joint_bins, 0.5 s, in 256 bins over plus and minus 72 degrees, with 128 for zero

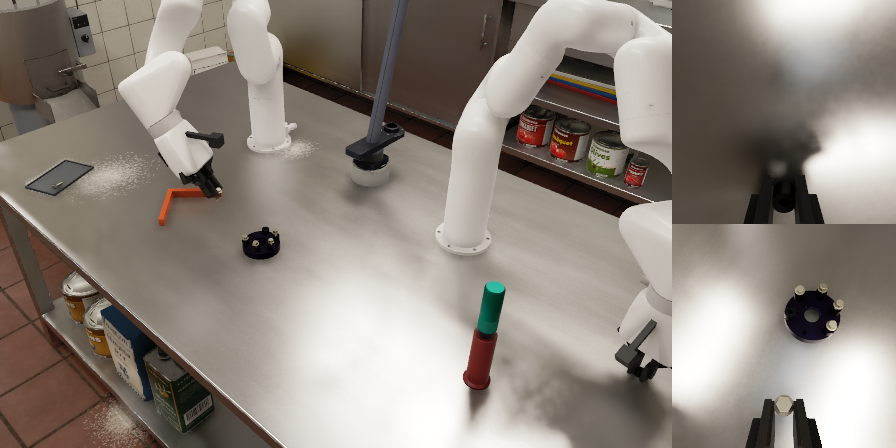R joints -51 10 67 136 31 49 -120, 416 -124 113, -23 49 -84, 91 42 -1, 13. L joints 66 -24 -142 129 -26 34 -66, 179 780 27, 0 0 -100, -17 -99 0, 16. Camera 1080 887 861, -59 -55 -59, -68 73 0

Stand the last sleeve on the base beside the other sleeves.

141 155 131 137 147 98 125 0 128 128 128 128 128 128 128 23
